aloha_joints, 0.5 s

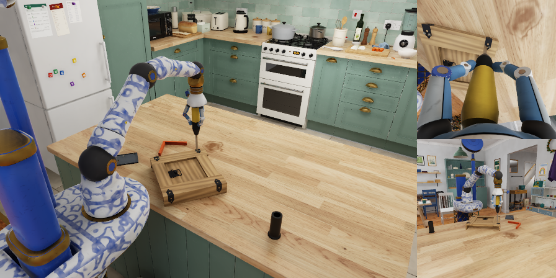R joints -13 49 -13 59 9 74 55, 649 67 219, -1 -2 -100, 60 -80 1, 29, tips 0 -30 146, 18 9 145, -17 8 145. Torso joints 535. Base. Camera -387 -743 868, 71 51 -49, 58 -81 0
[-0.230, 0.854, -0.224, 1.025, 0.159, 1.290, 0.962, 0.21, 0.000, -0.030, 0.146, 0.018, 0.009, 0.145, -0.017, 0.008, 0.145, 0.535, 0.000, 0.000, 0.000]

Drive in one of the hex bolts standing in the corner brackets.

[-0.215, 0.824, -0.226, 1.073, 0.157, 1.272, 0.938, 0.10, 0.000, 0.004, 0.129, -0.011, -0.013, 0.121, 0.010, -0.017, 0.120, 0.535, 0.000, 0.000, 0.000]
